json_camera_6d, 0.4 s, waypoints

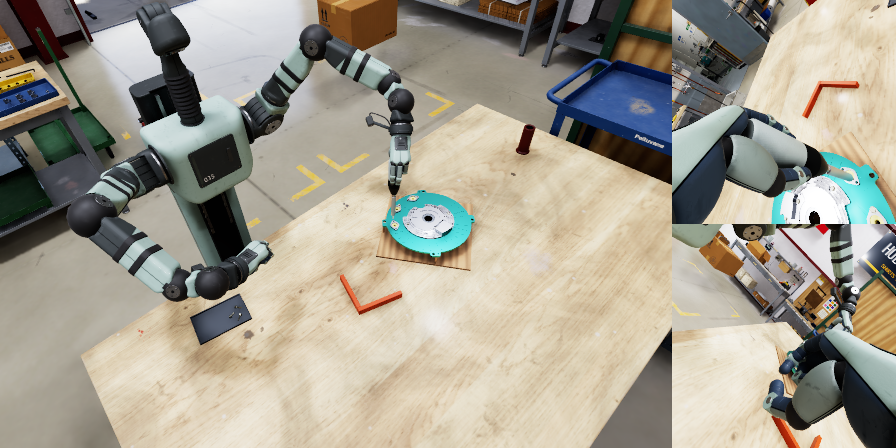R -187 91 1058, 21 31 93, 49 -85 17, 3, tips 15 28 91, 15 51 92, 5 36 62, -8 34 56. L 164 -131 1159, 3 72 70, 3 -70 72, 27, tips 13 -19 104, 20 -59 105, 5 -58 105, -8 -36 47. Base. Camera 983, -7 -69 -72
{"right": {"position": [-0.187, 0.091, 1.058], "rotation": [-0.846, -0.420, 0.329, 0.491, -0.853, 0.174], "gripper": 0.003, "thumb": [0.015, 0.028, 0.091], "index": [0.015, 0.051, 0.092], "middle": [0.005, 0.036, 0.062], "ring": [-0.008, 0.034, 0.056]}, "left": {"position": [0.164, -0.131, 1.159], "rotation": [-0.999, 0.004, 0.044, 0.029, -0.697, 0.717], "gripper": 0.027, "thumb": [0.013, -0.019, 0.104], "index": [0.020, -0.059, 0.105], "middle": [0.005, -0.058, 0.105], "ring": [-0.008, -0.036, 0.047]}, "base": [0.000, 0.000, 0.000]}

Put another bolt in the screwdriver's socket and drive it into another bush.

{"right": {"position": [-0.225, 0.134, 1.082], "rotation": [-0.929, -0.235, 0.288, 0.343, -0.840, 0.421], "gripper": 0.003, "thumb": [0.015, 0.028, 0.090], "index": [0.016, 0.051, 0.092], "middle": [0.005, 0.036, 0.062], "ring": [-0.008, 0.034, 0.056]}, "left": {"position": [0.167, -0.126, 1.166], "rotation": [-0.999, 0.010, 0.037, 0.020, -0.697, 0.717], "gripper": 0.012, "thumb": [0.016, -0.048, 0.094], "index": [0.017, -0.044, 0.100], "middle": [0.006, -0.046, 0.101], "ring": [-0.008, -0.036, 0.047]}, "base": [0.000, 0.000, 0.000]}
